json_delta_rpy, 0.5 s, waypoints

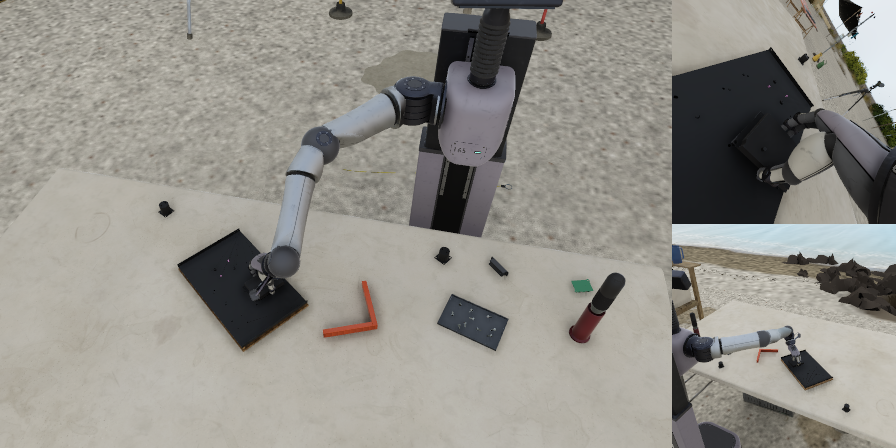R 500 -450 42, -1 0 -100, -62 -78 0, 55, tips 12 6 105, 20 73 105, 6 73 105, -9 36 47. Base. Camera 1186 -95 1125, -64 -15 -76, -22 98 -1

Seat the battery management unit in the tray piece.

{"arm": {"position": {"x": 0.9, "y": -0.8, "z": -9.5}, "grip": 0.50, "thumb": {"thumb_x": 0.9, "thumb_y": 17.8, "thumb_z": -1.9}, "index": {"index_x": -0.5, "index_y": -7.9, "index_z": -0.1}, "middle": {"middle_x": -1.1, "middle_y": -9.7, "middle_z": -1.1}, "ring": {"ring_x": 0.0, "ring_y": -0.2, "ring_z": 0.1}}, "base": {"forward": -0.1, "left": 0.2, "turn_left": 0.0}}
